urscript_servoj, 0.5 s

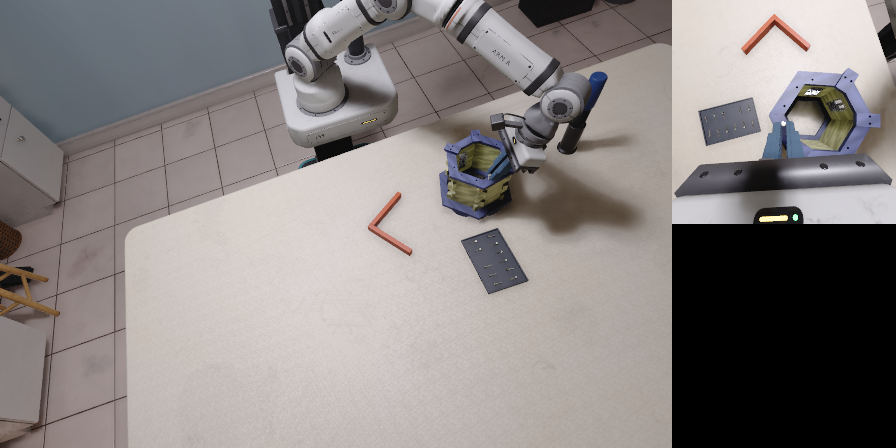R joints -37 45 71 -15 84 138, 562 310 155, -10 -39 -92, -99 14 5, 6. Torso joints 419. Base. Camera 1062 -42 937, -53 -2 -85, 23 96 -17
servoj([-0.6472, 0.7834, 1.2362, -0.2535, 1.4634, 2.4154])
rq_move(241)
set_torso([0.419])
set_base([0.000, 0.000, 0.0000])

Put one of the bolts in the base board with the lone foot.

servoj([-0.6474, 0.7868, 1.2398, -0.2535, 1.4564, 2.4174])
rq_move(254)
set_base([0.000, 0.000, 0.0003])
